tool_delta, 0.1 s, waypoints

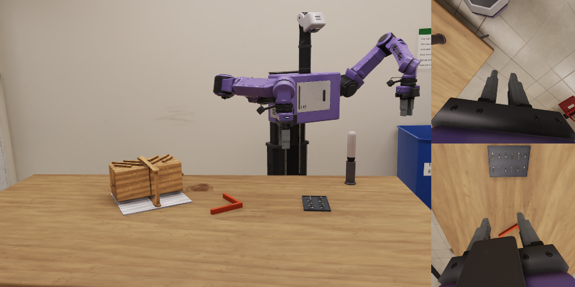R 247 334 1467, 0 100 -1, 2 -1 -100, 56. L 847 281 1767, 0 100 -1, 93 0 38, 24. Base. Camera 1324, -1 21 98, 100 4 0

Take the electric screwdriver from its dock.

R559469494500500520501 L500500500499501499500 B500500501
